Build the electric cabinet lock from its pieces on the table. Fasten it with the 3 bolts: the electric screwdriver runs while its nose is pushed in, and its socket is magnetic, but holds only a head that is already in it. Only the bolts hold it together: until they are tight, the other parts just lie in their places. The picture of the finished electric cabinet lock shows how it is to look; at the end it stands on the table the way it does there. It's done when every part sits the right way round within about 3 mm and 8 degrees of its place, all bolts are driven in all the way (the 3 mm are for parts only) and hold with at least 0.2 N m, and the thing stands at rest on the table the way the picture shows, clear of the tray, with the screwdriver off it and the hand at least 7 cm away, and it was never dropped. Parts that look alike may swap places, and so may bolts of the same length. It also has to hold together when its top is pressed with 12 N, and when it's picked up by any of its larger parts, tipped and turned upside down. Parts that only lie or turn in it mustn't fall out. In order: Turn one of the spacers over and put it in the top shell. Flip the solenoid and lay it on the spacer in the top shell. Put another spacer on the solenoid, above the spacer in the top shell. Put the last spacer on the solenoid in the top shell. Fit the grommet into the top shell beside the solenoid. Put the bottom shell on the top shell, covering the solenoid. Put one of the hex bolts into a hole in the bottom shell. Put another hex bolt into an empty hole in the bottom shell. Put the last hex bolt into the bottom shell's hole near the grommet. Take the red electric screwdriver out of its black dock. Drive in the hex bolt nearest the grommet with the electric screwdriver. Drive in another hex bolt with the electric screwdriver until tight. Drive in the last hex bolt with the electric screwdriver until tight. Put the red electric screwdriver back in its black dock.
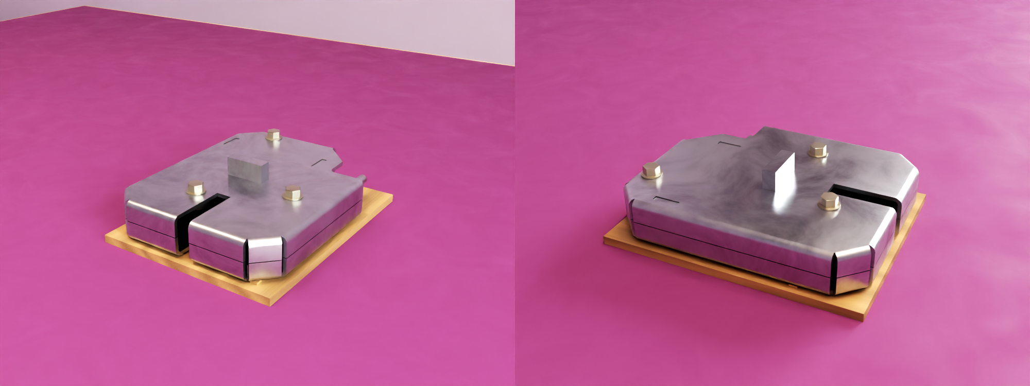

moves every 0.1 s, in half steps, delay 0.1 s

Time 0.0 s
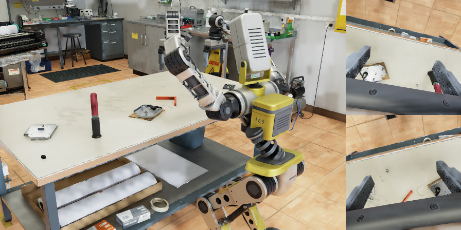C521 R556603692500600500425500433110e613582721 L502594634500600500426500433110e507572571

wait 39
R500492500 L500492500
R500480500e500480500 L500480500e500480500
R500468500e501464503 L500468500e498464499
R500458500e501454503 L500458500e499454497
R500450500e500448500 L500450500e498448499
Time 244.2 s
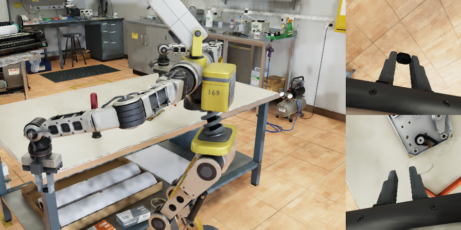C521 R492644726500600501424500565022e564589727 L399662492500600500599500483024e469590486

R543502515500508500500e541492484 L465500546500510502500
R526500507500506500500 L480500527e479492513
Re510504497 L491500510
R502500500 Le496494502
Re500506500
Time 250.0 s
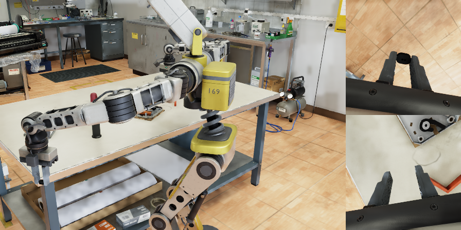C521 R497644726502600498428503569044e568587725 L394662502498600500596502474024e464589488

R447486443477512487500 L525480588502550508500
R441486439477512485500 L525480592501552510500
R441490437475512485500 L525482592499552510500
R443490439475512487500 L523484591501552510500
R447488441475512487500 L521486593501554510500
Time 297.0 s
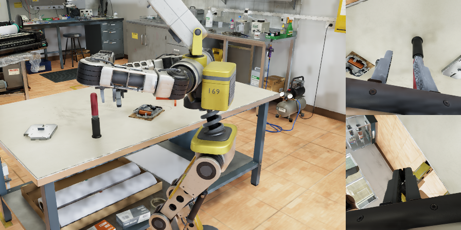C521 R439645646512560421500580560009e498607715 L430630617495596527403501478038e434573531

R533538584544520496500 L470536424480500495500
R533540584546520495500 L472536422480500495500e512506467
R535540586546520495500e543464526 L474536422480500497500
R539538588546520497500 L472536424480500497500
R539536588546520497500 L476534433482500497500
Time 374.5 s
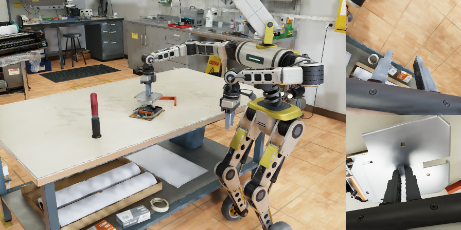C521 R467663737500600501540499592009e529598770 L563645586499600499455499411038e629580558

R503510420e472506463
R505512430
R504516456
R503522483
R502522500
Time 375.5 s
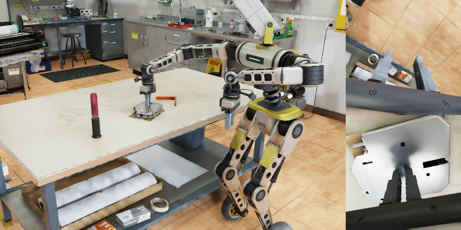C521 R468671720500600501540499592009e524601763 L563645586499600499455499411038e629580558

hold
hold
hold
hold
hold
hold
R500496500
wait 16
R500494502
hold
R500492502
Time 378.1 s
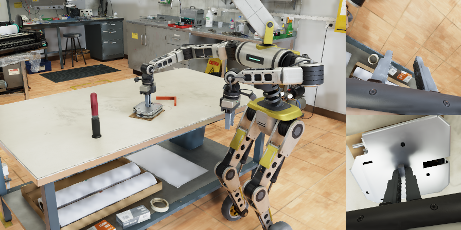C521 R468671720500600501540499592009e524601763 L563645586499600499455499411038e629580558

hold
hold
R502498500500500498500
R502502500
R502508500
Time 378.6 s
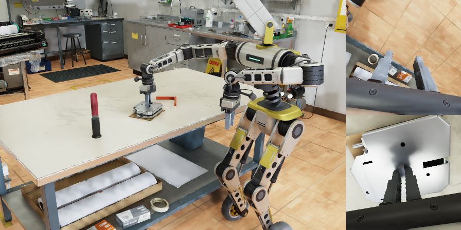C521 R468671720501600500540499592009e524601763 L563645586499600500455499411038e629580558

R500508502
R500504502
hold
hold
hold
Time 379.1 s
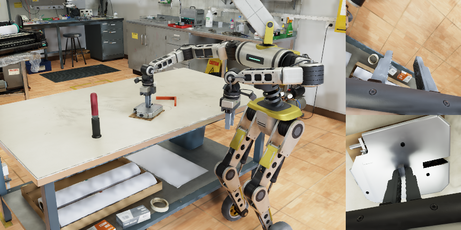C521 R468673721501600500540499592009e524602763 L563645586499600500455499411038e629580558

hold
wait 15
R500502500500500500515
hold
hold
hold
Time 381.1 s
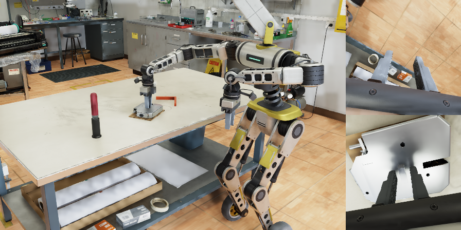C521 R468673721501600500540500592024e524602763 L563645586499600500455499411038e629580558

R500498500
R500480500
R498456500
R498442500
R500444498
R500464498
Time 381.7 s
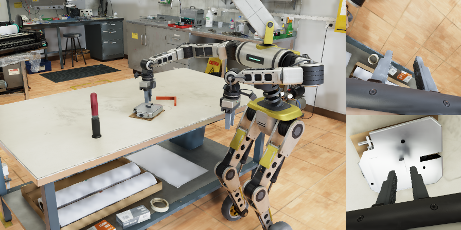C521 R468662721501600500540500592024e524599764 L563645586499600500455499411038e629580558

R500488500
hold
hold
hold
R500500500
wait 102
B500500498
R504500509500502500500 L494500503500502500500 B500500490
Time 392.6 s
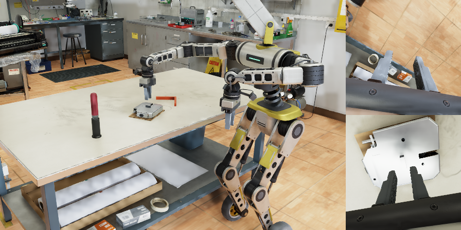C521 R468661721501600500540499592024e524598764 L563645586499600500454499411038e628580558

R507500525500504500500 L484500511500504500500 B500500478
R511500545500508500500 L473500520500508500500 B500500465
R514500554500510500500 L469500526500510500500 B500500454
R518500553500510500500 L470500527500510500500 B500500445
R521500548500510500500 L474500525500508500500 B500500438
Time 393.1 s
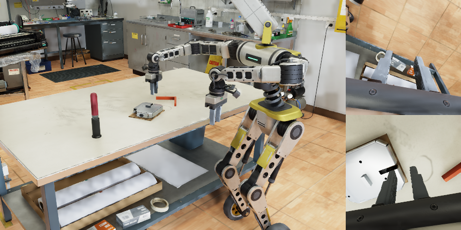C521 R477661749501600501556499583024e537597779 L546645599499600500439500421038e610580560

R520500540500508500500 L478500522500508500500 B500500431
R520500533500506500500 L483500522500508500500 B500500426
R516500525500506500500 L486500518 B500500424
R513500516 L492498511499504503500 B500500424
R506500506 B500500426
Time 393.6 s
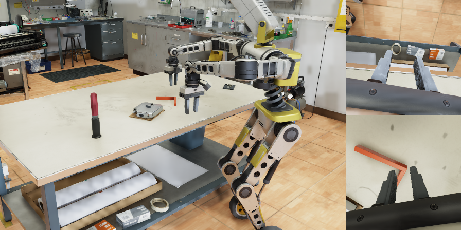C521 R511661798501600500582499557024e581595807 L522645634499600500415499448038e566580578

R499500498 L502500499500500500500 B500500430
R490500490500498500500 L504500492500496500500 B500500436
R481500485500496500500 L505500485500496500500 B500500444
R475500480500494500500 L506500477500494500500 B500500453
R467500477500492500500 L508500471500492500500 B500500463
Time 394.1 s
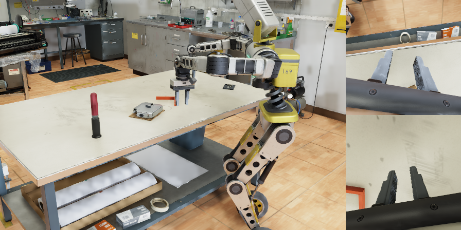C521 R537661819500600500592500539024e608596813 L514645657499600500406499466038e545580592

R460498473501492498500 L509500465500492500500e518494471 B500500475
R453498469501490498500 L509500461500492500500 B500500488
R451500465500490500500 L510502459500490500500
R458500469500492500500 L509502463501490498500
R472500480500494500500 L506500477500494500500
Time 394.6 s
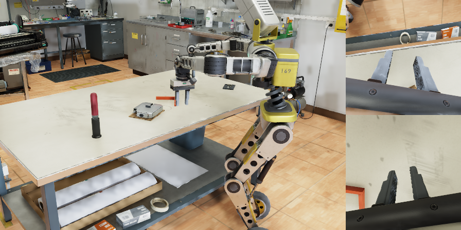C521 R533661816501600500591499542024e605597812 L515645653499600500407499464038e545580589

R486500492 L503500490500498500500
L503500497
hold
R500500500 L500500500
R498500499 L498500499500498500500
R498500499500498500500
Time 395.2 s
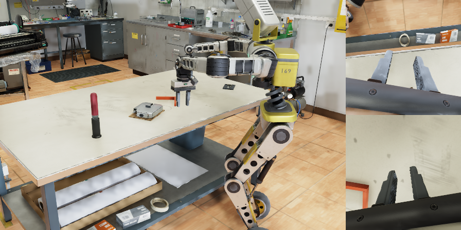C521 R530661814501600500590499544024e601598811 L515645650499600500408499462038e547580586

L501500498500500500500
R500500500500502500500 L500500500
hold
hold
hold
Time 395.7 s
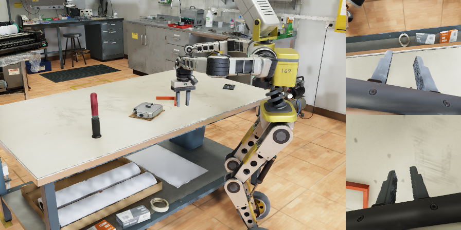C521 R530661814501600500590499543024e600598811 L515645650499600500408499461038e547580586

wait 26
R515498507500490500500
R536494519500476500500
R559494532500464500500
R576496540500452500500
R582496545500446500500
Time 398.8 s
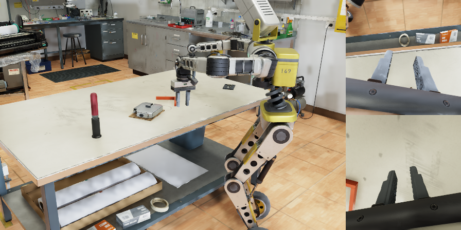C521 R539660819501600500579499561024e612595814 L515645650499600500408499461038e547580586

R581496547500444500500
R581494547500444500500
R583490543500444500500
R587490542498444499500
R587492542498444499500
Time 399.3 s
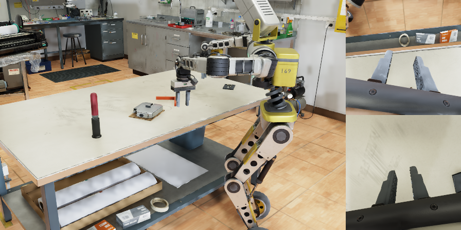C521 R559658830501600501542499591024e628590814 L515645650499600500408500461038e547580586

R586496543500442500500
R585498548499442502500
R585496548500444500500e554482484
R583494546500444500500
R582492545500444500500
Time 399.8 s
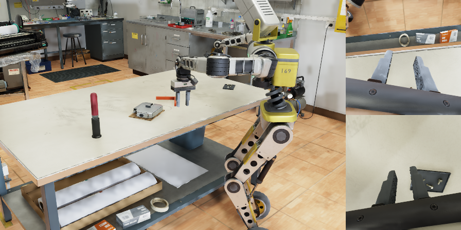C521 R585656844501600501485500599024e647582810 L515645650499600500408499461038e547580586

R585492548500444500500
R583492546500444500500
R580494544500444500500
R562504532500456500500
R533516516500476500500e508508496
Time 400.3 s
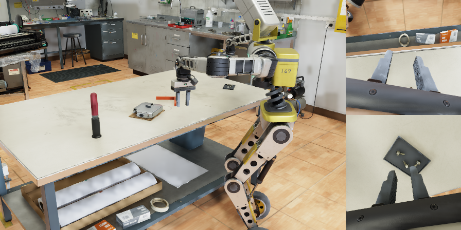C521 R608655856500600500438500579024e656579806 L515645650499600500408499461038e547580586

R511518506501490498500
hold
hold
hold
hold
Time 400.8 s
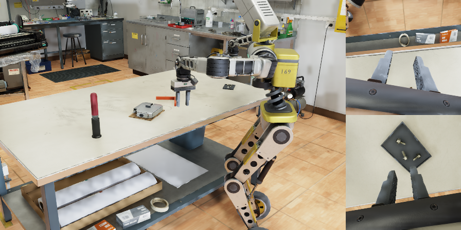C521 R610657857501600501433500574024e656580806 L515645650499600500408499461038e547581586

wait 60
R498502499500496500500
R493508492500482500500
R487512484500468500500
R482516478500454500500
R480518474500446500500
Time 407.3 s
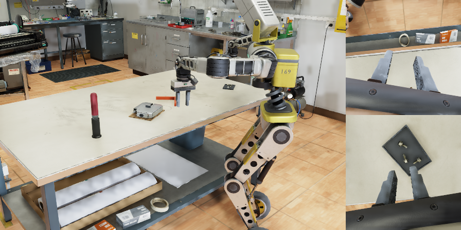C521 R609659855501600501424500565024e656580806 L515645650499600500408499461038e547581586

R477522471500442500500
R478524473500444500500
R482528478497454500500
R487532484498466499500
R492532494500482500500
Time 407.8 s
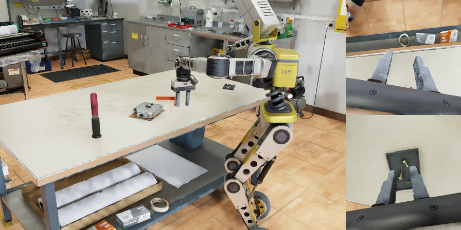C521 R603665848501600500402500520024e654581807 L515645650499600500408499461038e547581586

R498528499
R502514501
R500504500
hold
hold
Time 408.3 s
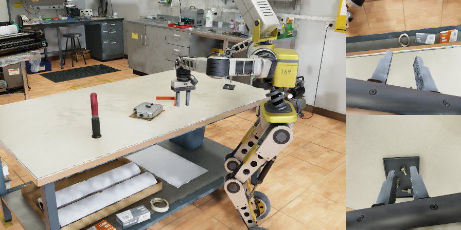C521 R602671847501600500401501512024e652582808 L515645650499600500408499461038e547581586

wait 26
R501502498500498500491
R504514498500486500500e503508500
R510528498500474500500
R510538498500472500500
R507540498500476500500
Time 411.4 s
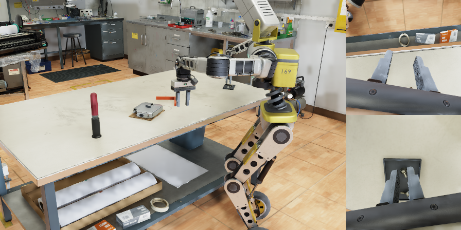C521 R603675847500600500400500500015e651583808 L515645650499600500408499461038e547580586

R503530500500486500500
R501518498
R501510498
R500504500
hold
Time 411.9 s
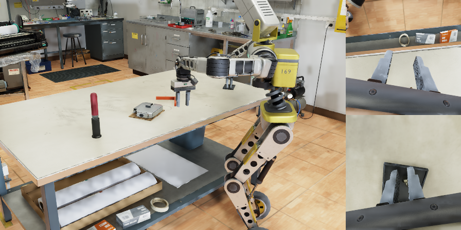C521 R604681847501600500400501491015e649584809 L515645650499600500408499461038e547580586

R500500500500500500485
hold
hold
hold
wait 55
R500490500
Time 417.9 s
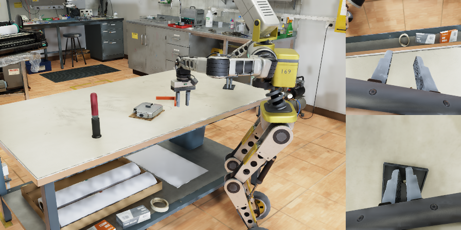C521 R604681847501600500400501491011e649584809 L515645650499600500408499461038e547580586

R500472500
R498454499
R495442493
R487444484497502500500
R470458471493506502500e511500496
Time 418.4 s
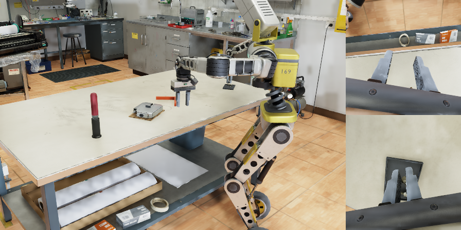C521 R603670846500600500400500491011e653582808 L515645650499600500408499461038e547580586

R451474456486508504500
R435488440482510506500
R430498431482512506500
R428498433482514506500
R429496435481514505500
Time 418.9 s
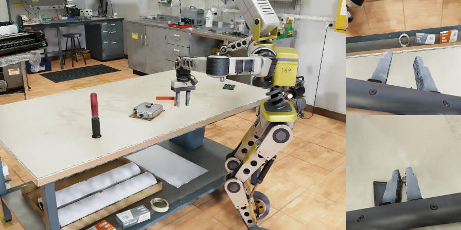C521 R588665831495599487400495501011e651583809 L515645650499600500408499461038e547580586

R426496433481514505500
R423496433482512506500
R424496434481512508500
R426496436481514508500
R427498434482514506500
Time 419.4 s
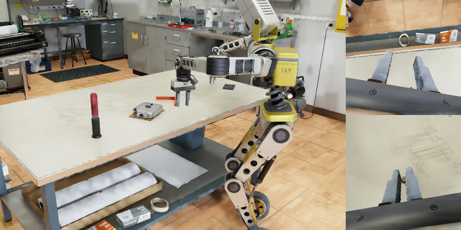C521 R568664813487595471401491515011e641586812 L515645650499600500408499461038e547580586

R428500433482512506500
R430498431482512506500
R430496431482514506500
R428494433481514508500
R427492434481514508500
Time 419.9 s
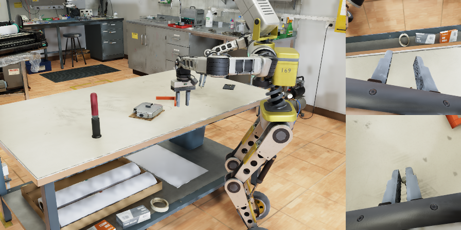C521 R548664794478588458405490529011e629590814 L515645650499600500408499461038e547580586

R429492435482514506500
R429494435484512507500
R427496434484512507500
R427496434482514506500
R428494437482514506500
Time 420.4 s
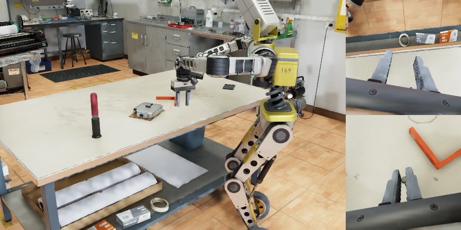C521 R526662774466577446410490543011e612596814 L515645650499600500408499461038e547580586

R426494438482514506500e443514488
R426496436481514508500
R424494434481512508500
R424494434482512506500
R424494434482514506500
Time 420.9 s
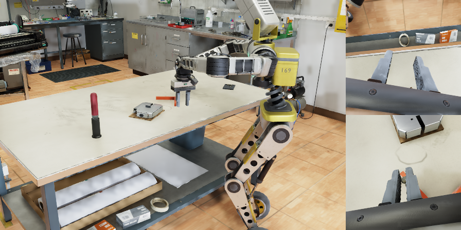C521 R507661758455565439416493554011e599600810 L515645650499600500408499461038e547580586

R426494433482514506500
R429494435482514506500
R430496437484514507500
R443502449487512507500
R468514472492508504500
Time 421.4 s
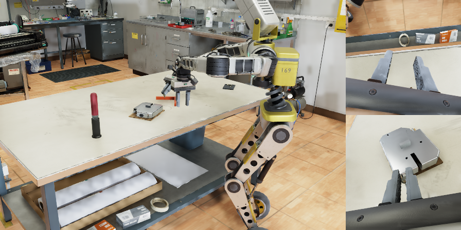C521 R488659741444552436424498565011e584608801 L515645650499600500408499461038e547580586

R489520491
hold
hold
R500500500
hold
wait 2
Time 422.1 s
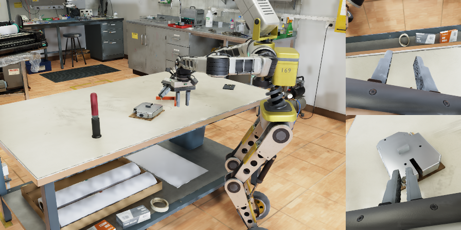C521 R485662738442550436425499567011e581612798 L515645650499600500408499461038e547580586

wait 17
R492500494
R478500483e476498486
R465500470
R457502458
R458506456500500500500
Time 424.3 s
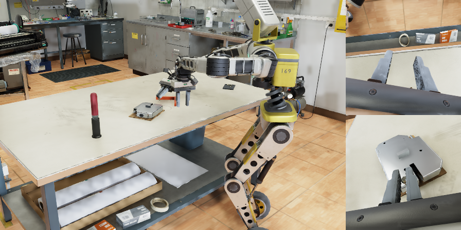C521 R481662735442550436425499566011e576612794 L515645650499600500408499461038e547580586

R471514466
R482516481
R492516491
R497514497
R500510500
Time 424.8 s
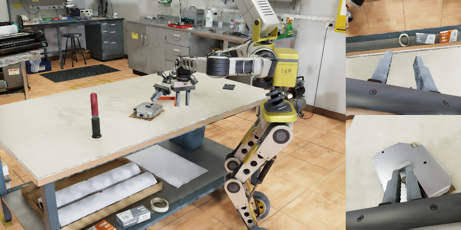C521 R474666727442550436425499566011e569615786 L515645650499600500408499461038e547580586

R500506500
R501506498
R501508498498500499500
R498508499497500500500
R501508498492500507500
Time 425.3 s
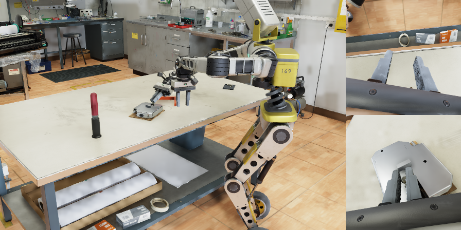C521 R474666727442550435425499567011e570616785 L515645650499600500408499461038e547580586

R503508500483500515500
R502508504483500515500
R500502503490500510500
R500500503496500505500
R500502500
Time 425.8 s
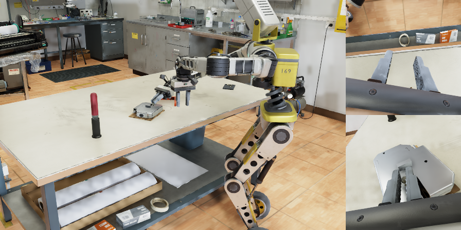C521 R474668727439537431425500566011e574625784 L515645650499600500408499461038e547580586

hold
R500502500
hold
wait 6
R500504500
R502508501
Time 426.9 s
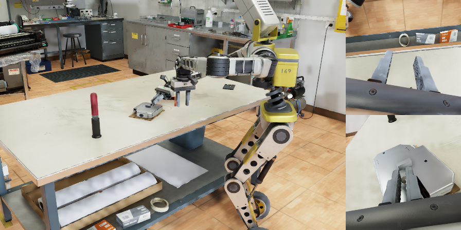C521 R474668727438537430425500566011e574626784 L515645650499600500408499461038e547580586

hold
R500504500500500500515
R499506502500500500514
hold
hold
